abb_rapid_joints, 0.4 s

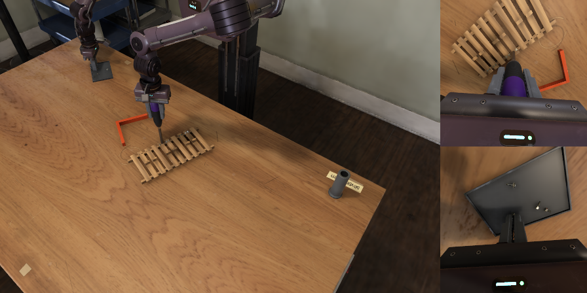R joints 56 93 -101 89 -42 -1 138, 284 -582 17, 4 -5 -100, 78 62 0, 2. L joints 106 14 -119 99 -63 11 24, 448 34 172, 0 0 -100, 51 -86 0, 31. Torso joints 766. Base. Camera 994 727 964, -53 -40 -75, -61 79 1
T_ROB_R: MoveAbsJ [56.0,93.2,-101.1,89.2,-42.4,-0.5,138.2], vmax, fine, tool0;
T_ROB_R: g_MoveTo 1.6;
T_ROB_L: MoveAbsJ [106.0,14.1,-119.2,99.1,-63.0,11.0,24.5], vmax, fine, tool0;
T_ROB_L: g_MoveTo 31.0;
Set_torso [766.4];
Set_base [0.0,0.0,0.0];

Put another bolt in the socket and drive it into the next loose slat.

T_ROB_R: MoveAbsJ [57.0,97.4,-97.9,96.1,-45.4,-1.5,129.5], vmax, fine, tool0;
T_ROB_R: g_MoveTo 0.0;
T_ROB_L: MoveAbsJ [105.3,14.3,-119.4,99.0,-62.4,10.7,24.1], vmax, fine, tool0;
T_ROB_L: g_MoveTo 0.0;
